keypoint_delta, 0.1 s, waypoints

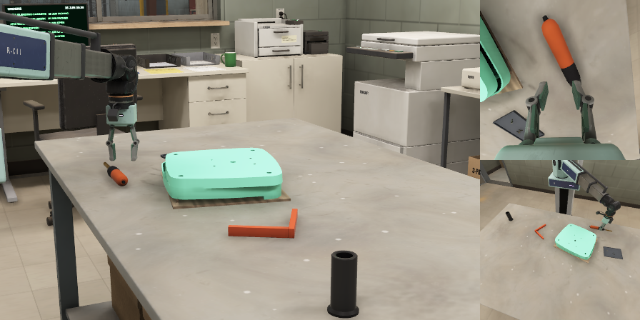R -313 413 1793, -1 100 -2, -100 -1 2, 44. Base. Camera 473, 0 23 97, 100 1 0

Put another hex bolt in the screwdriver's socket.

R526501526482497468518500521 B500500500
